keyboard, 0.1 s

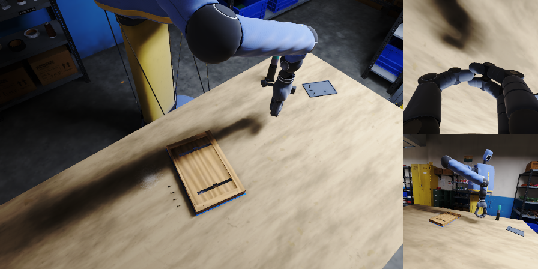R 320 870 773, 0 100 0, 33 0 94, 0, tips 0 -5 157, 15 6 159, -15 4 159. Base. Camera 954, 0 80 60, 100 -1 0

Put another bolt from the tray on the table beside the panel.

> a19 f1 s12 q4
